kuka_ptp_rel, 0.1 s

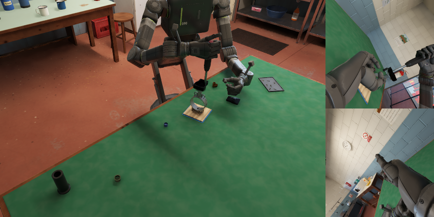R joints 54 31 -26 88 113 -41 36, 584 -85 385, -15 98 10, 98 14 12, 0, tips 65 95 80, 22 48 77, 5 45 74, -12 43 73, -29 49 75. L joints 33 3 -14 68 108 -46 6, 591 -24 150, -10 -97 22, -99 10 1, 4, tips 18 -33 107, 18 -61 108, 6 -44 74, -10 -40 66, -22 -39 59. Torso joints 248. Base. Camera 1455 -642 835, -73 24 -64, 32 95 0

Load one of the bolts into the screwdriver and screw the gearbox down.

R: GRIP(0.4)
L: GRIP(3.7)
